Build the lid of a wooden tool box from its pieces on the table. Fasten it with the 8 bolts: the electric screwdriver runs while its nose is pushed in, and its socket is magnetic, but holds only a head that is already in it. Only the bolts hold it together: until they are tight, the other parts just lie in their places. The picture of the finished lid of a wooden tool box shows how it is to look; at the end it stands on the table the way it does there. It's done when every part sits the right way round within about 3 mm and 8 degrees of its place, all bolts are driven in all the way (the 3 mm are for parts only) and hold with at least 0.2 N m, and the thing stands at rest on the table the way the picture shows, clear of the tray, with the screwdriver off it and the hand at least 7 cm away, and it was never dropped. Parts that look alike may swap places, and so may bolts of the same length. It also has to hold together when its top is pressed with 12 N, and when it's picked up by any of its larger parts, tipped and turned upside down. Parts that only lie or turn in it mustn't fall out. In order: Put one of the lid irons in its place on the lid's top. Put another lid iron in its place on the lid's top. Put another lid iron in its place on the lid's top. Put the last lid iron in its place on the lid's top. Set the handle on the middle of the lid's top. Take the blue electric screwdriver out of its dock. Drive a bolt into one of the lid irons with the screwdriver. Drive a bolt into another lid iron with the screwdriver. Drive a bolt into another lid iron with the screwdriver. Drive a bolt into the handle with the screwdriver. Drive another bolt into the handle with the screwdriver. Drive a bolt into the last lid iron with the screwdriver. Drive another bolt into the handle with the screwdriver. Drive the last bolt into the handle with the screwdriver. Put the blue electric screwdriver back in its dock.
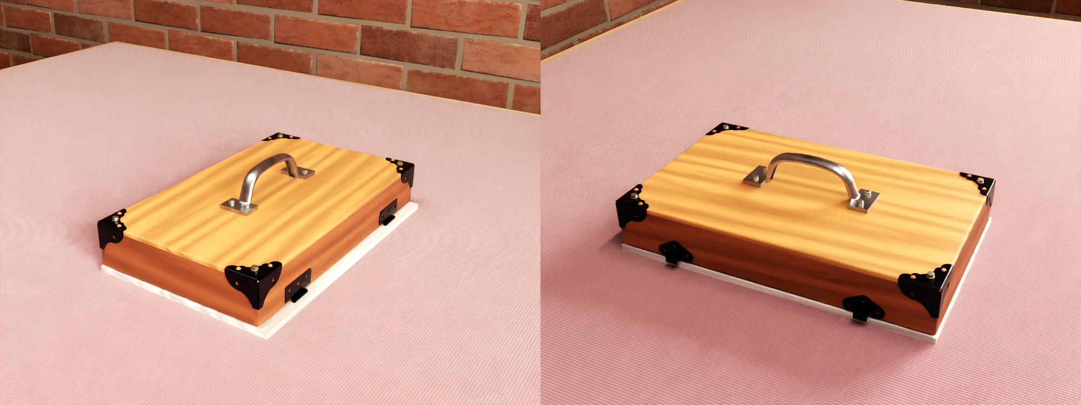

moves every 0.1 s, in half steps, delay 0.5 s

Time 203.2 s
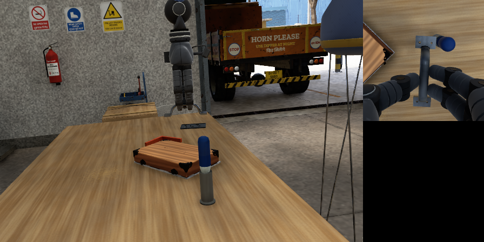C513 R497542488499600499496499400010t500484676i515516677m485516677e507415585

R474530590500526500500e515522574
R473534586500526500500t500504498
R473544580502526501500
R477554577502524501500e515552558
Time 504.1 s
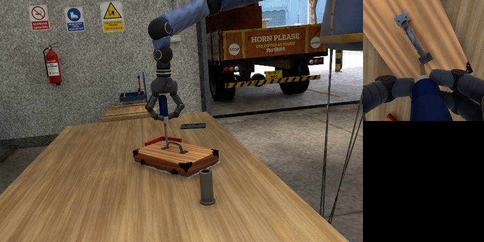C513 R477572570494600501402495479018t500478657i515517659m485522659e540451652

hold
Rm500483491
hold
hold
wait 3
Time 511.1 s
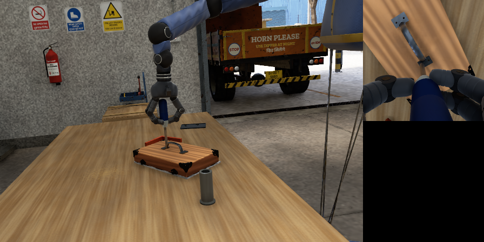C513 R476576569494600501402494479018t500478657i515517659m485522659e540454651

Re512536499
R502500500
hold
hold
hold
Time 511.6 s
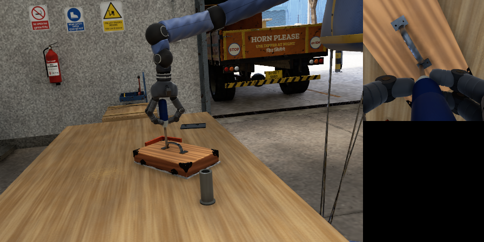C513 R477576568494600501402494479018t500479657i515517660m485522659e544470652

hold
hold
hold
hold
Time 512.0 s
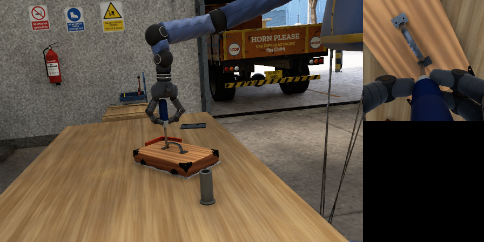C513 R476576569494600501402494479018t500479657i515517660m485522659e546474652

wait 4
Ri500492496
hold
hold
R504502499e495492497
R504506499e493486497
R501506498e495486495
R501506498e494486493
Rm500484492e495484495
R504506499e495486495
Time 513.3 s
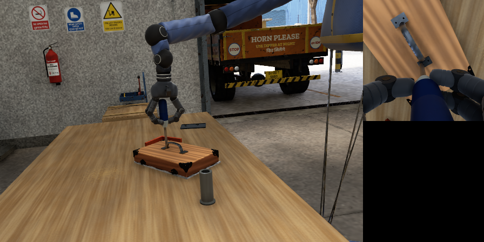C513 R476576569494600501402494479018t500479657i515517659m485522659e546474652

Re495486495
Re495486495
Re493484496
Re493484496
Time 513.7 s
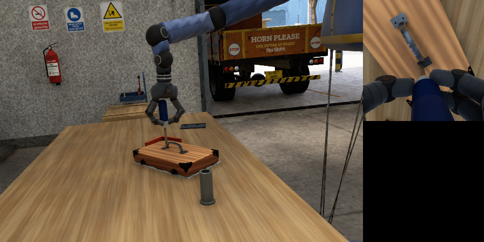C513 R476577569493600501403494479018t500479657i515517659m485522659e544470652

Re495486495
Re494484493
Rt500513494e494484493
R504504499e496486493
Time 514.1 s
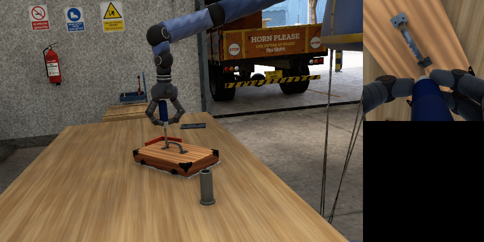C513 R476577569494600501402494479018t500479657i515517659m485522659e543466652

R502504501e496486493
Re496488493
hold
R504504499
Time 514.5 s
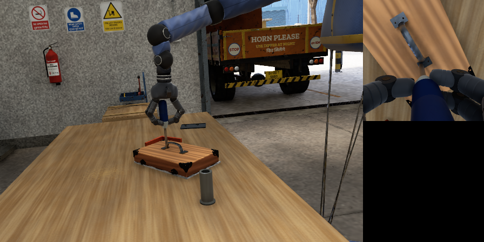C513 R476577569493600501403494479018t500479657i515517659m485522659e542461652

hold
hold
hold
Ri500492496
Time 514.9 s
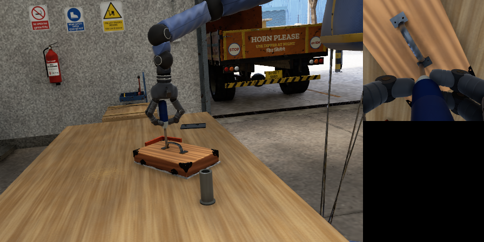C513 R476578569494600501403494479018t500479657i515517659m485522659e541457651

hold
hold
hold
R504504499
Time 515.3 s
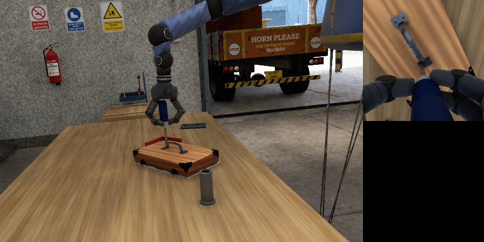C513 R476578569494600501403494479018t500479657i515517659m485522659e541457651

hold
hold
hold
hold
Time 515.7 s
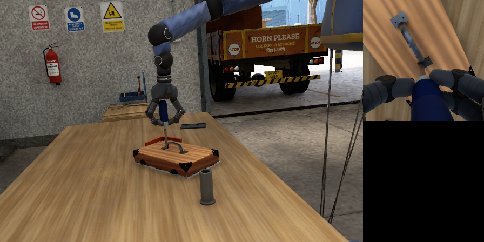C513 R476578569494600501403494479018t500479657i515517659m485522659e541457651

hold
R504504499
hold
R502504500
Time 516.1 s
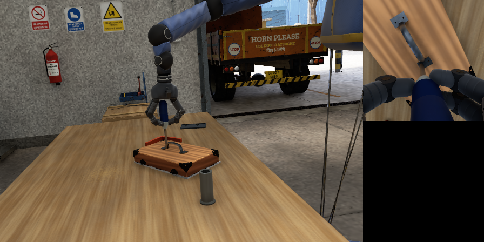C513 R476578569494600501403494479018t500479657i515517659m485522659e541457651

hold
hold
R504504499
hold
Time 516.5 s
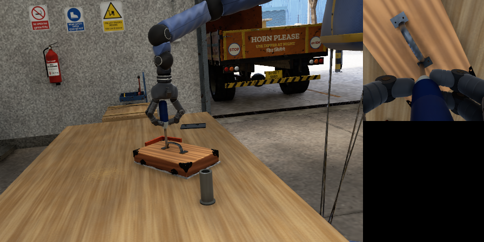C513 R476578569494600501403494479018t500479657i515517659m485522659e541457651

hold
hold
R504504499
hold
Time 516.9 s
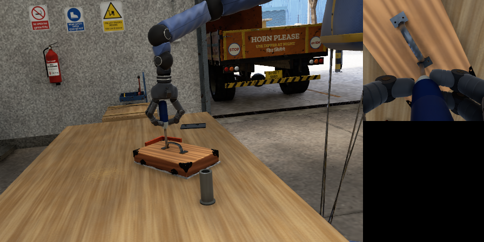C513 R476578569494600501403494479018t500479657i515517659m485522659e541457651

hold
hold
R501504498
hold
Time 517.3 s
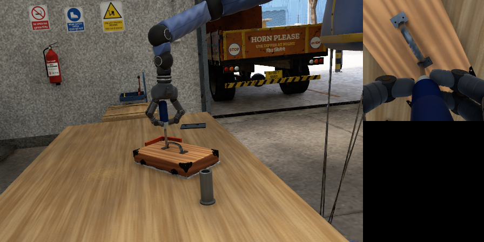C513 R476578569494600501403494479018t500479657i515517659m485522659e541457651

hold
R504504499
hold
hold
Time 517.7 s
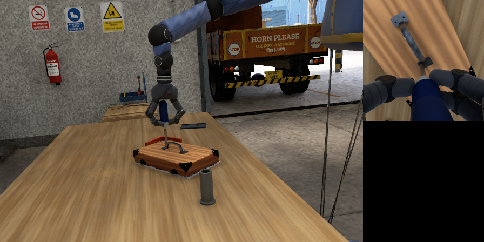C513 R477578569494600501403494478018t500479657i515517659m485522659e541457651

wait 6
R504500499
R504496499500500500500
R502494500
R505496505495500503500
R511496512483500508500
R516498523475500514500
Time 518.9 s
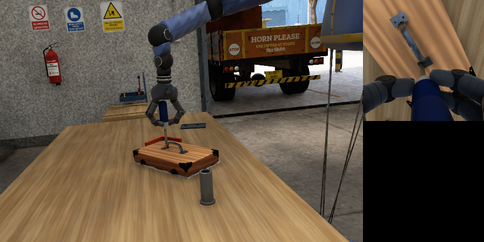C513 R476578569494600501403494479018t500479657i515517659m485522659e541458651

R517500531469500517500i500492495e559528620
R519502530467500518500
R518504527467500518500
R516502523473500515500
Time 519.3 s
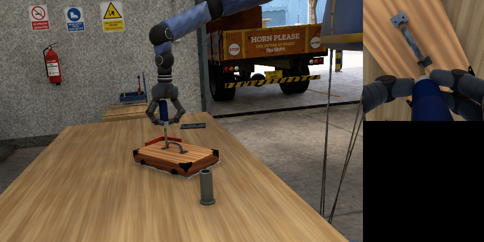C513 R477578570492600498403491479018t500479657i515517659m485522659e542458654

R512496516481500508500
R508488506491500504500
R504478501497500503500
R502474501
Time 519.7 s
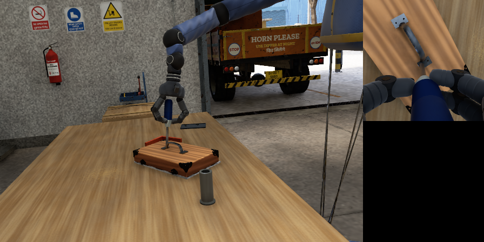C513 R480578575480595477405475482018t500479657i515517659m485522659e553463678

R502472500
R504478499
Re496492501
hold
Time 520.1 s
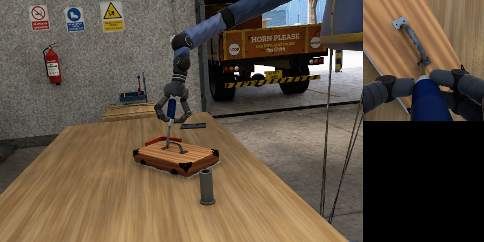C513 R482578578474591466406468485018t500479657i515517659m485522659e563468691

hold
hold
hold
hold
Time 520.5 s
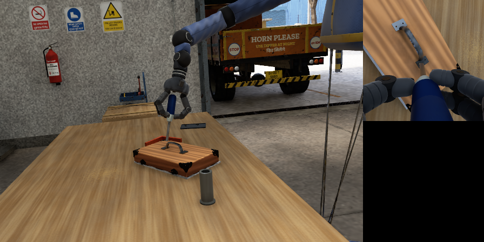C513 R482573579474590466406468486018t500479657i515517659m485522659e564466693

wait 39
R503494503
R503490512
R507486529501504498500
R510482551501508496500
R512478571503512493500e528482541
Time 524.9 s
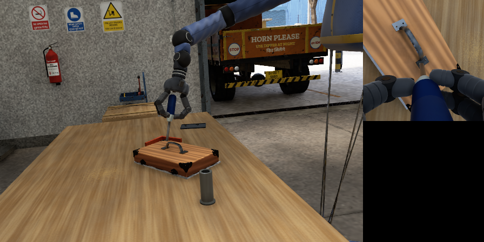C513 R482573579474590466406468486018t500479657i515517659m485522659e564465693

R515478591504516491500
R517480599504518489500e536476547
R519486607505522487500
R517488609505524487500e537478543
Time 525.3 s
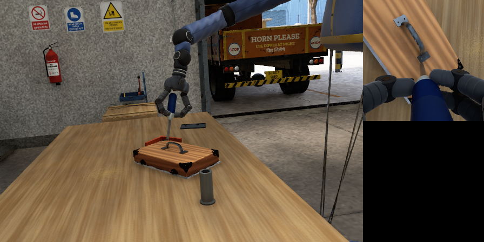C513 R483572583474591467406469487018t500479657i515517659m485522659e565464696

R517492611505524487500
R517494609507524488500e535482537
R517494607507524488500
R515494607507524488500e532484530
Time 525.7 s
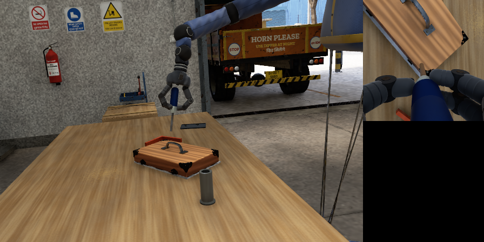C513 R486568604477593471403475499018t500479657i515517659m485522659e573460706

R515498607507524488500
R515500607508526490500e529486526
R517502609508526490500
R517502609508524492500
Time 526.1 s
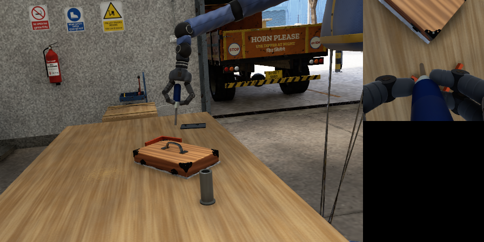C513 R489568628481596479403484516018t500479657i515517659m485522659e581456715

R517504607508524492500e527492518
R517510609508526492500
R517512609510526491500
R518516605511524493500e515502511
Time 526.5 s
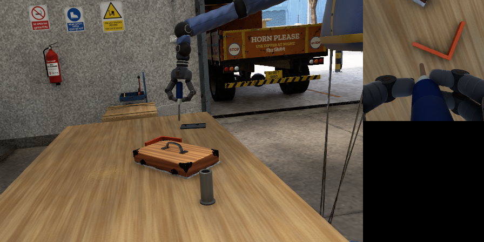C513 R492569652485598486406490534018t500479657i515517659m485522659e589453722

R516516603509524494500
R514522597509524494500
R513526583507520496500e504510501
R511528565508514498500
